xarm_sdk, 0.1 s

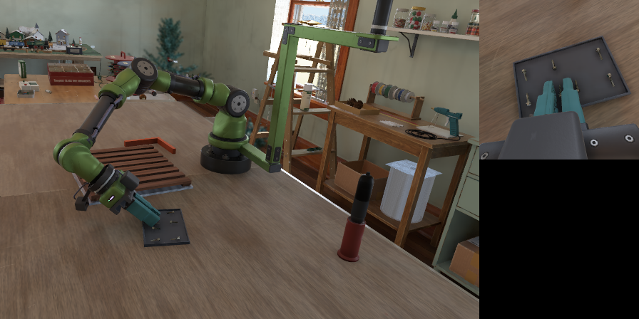R 341 292 21, -71 26 -65, 35 94 0, 12. Camera 584 1042 476, -49 -80 -36, -87 48 11
arm.set_servo_cartesian([341.0, 291.9, 21.5, -179.6, -49.1, 159.2])
arm.set_gripper_position(109)

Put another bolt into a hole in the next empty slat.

arm.set_servo_cartesian([341.0, 291.7, 20.7, -179.5, -49.0, 159.1])
arm.set_gripper_position(1)
